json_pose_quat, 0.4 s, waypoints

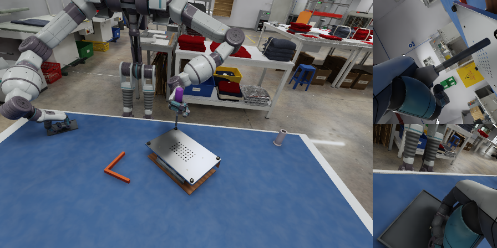R 573 -265 762, -10 -2 -99, -69 72 6, 0, tips 24 49 133, 28 64 135, 9 55 83. L 607 432 1004, 65 76 -2, -76 65 -8, 0, tips 48 -74 129, 29 -47 85, 8 -47 83. Base. Camera 1327 406 1461, -80 2 -60, -5 99 10
{"right": {"position": [0.573, -0.265, 0.762], "rotation": [0.051, 0.375, -0.926, -0.009], "gripper": 0.000, "thumb": [0.024, 0.049, 0.133], "index": [0.028, 0.064, 0.135], "middle": [0.009, 0.055, 0.083]}, "left": {"position": [0.607, 0.432, 1.004], "rotation": [0.649, -0.324, 0.635, 0.266], "gripper": 0.000, "thumb": [0.048, -0.074, 0.129], "index": [0.029, -0.047, 0.085], "middle": [0.008, -0.047, 0.083]}, "base": [0.000, 0.000, 0.000]}

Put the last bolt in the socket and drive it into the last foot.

{"right": {"position": [0.573, -0.265, 0.767], "rotation": [0.051, 0.375, -0.926, -0.010], "thumb": [0.025, 0.052, 0.132], "index": [0.028, 0.062, 0.134]}, "left": {"position": [0.610, 0.425, 1.016], "rotation": [0.646, -0.326, 0.637, 0.264], "thumb": [0.046, -0.078, 0.128], "index": [0.030, -0.057, 0.071], "middle": [0.008, -0.057, 0.073]}}
